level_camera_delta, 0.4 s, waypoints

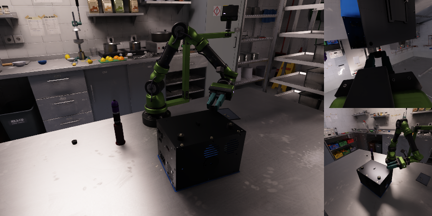R 198 311 682, -53 34 -77, 82 0 -57, 23. Camera 524, -1 42 91, 100 3 0

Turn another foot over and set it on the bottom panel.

R500507499500500500477
